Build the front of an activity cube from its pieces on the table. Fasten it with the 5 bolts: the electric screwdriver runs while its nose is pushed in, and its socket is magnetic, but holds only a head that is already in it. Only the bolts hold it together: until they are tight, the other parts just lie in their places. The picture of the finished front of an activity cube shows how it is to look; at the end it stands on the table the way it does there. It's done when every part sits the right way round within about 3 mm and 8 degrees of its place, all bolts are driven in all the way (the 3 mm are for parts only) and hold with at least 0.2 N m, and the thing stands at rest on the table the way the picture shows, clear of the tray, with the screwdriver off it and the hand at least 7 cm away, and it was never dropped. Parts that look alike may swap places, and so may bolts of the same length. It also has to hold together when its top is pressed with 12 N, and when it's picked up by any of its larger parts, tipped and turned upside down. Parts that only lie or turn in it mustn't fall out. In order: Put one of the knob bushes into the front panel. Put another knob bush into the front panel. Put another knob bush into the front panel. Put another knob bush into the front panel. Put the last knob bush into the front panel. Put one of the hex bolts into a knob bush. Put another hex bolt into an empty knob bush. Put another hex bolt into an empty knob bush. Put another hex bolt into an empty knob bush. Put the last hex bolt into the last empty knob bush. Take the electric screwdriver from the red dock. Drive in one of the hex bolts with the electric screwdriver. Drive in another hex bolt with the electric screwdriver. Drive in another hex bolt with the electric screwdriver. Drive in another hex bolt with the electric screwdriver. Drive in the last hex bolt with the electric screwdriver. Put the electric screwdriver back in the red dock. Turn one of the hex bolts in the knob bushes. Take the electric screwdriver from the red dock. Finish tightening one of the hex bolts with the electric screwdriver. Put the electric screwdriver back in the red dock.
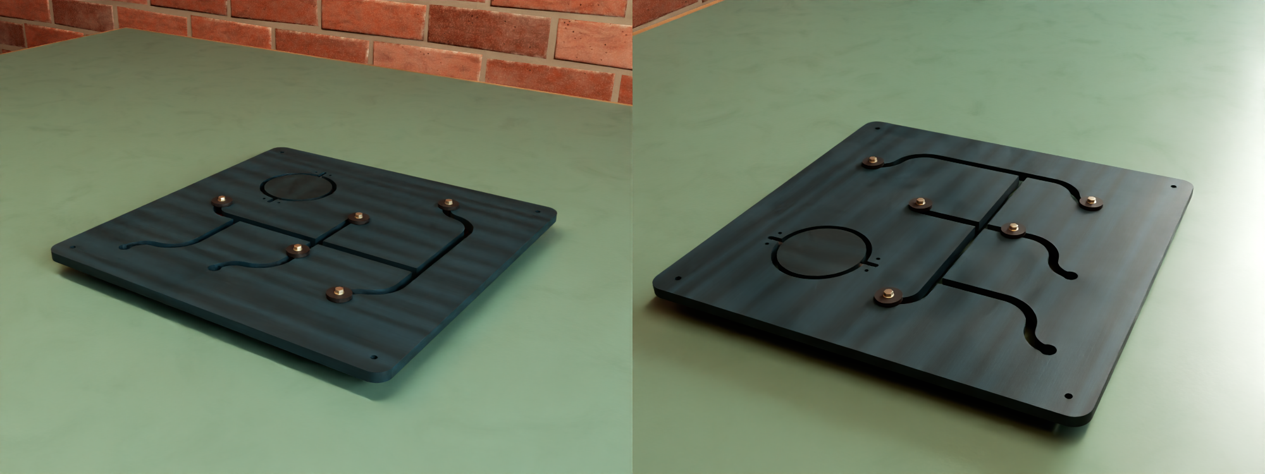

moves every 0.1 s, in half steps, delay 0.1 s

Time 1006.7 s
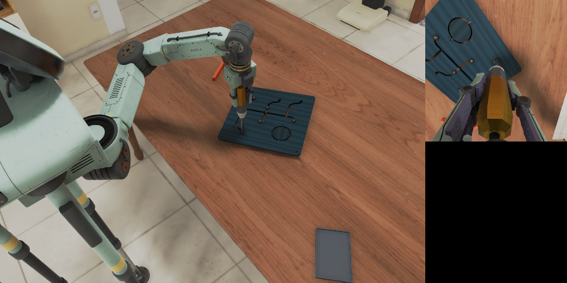C549 R498704467495600509415501447033e418670486

hold
R500510500
hold
hold
hold
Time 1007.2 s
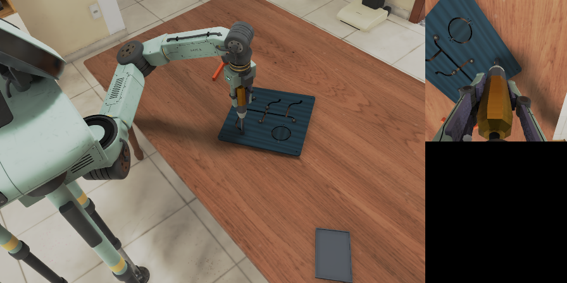C549 R498704467496600509415502447033e418671487

hold
hold
hold
hold
hold
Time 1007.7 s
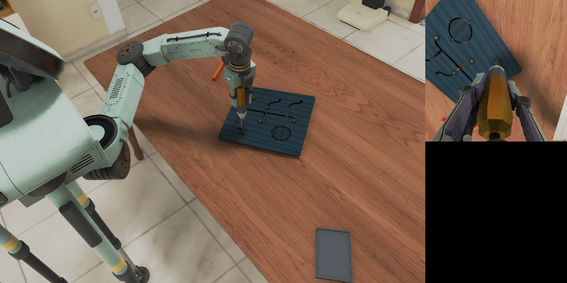C549 R498704467497600508415502447033e418671487

hold
hold
hold
hold
hold
